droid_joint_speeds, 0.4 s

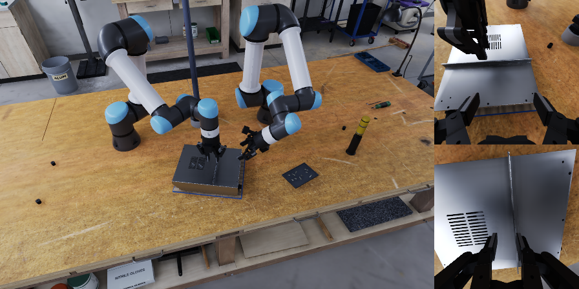R joints 34 12 112 125 89 -118, 413 -14 123, 1 3 -100, 47 88 3, 32. L joints 1 5 123 105 50 56, 418 121 136, -33 -63 -71, -89 45 1, 85. Camera 1235 -184 999, -71 17 -69, 25 97 -2

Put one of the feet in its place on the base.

[-0.32, -0.27, 0.33, 0.04, -0.09, 0.67, 0.63, 0.49, -0.30, 0.27, 0.35, 0.29, 0.39, 0.47]
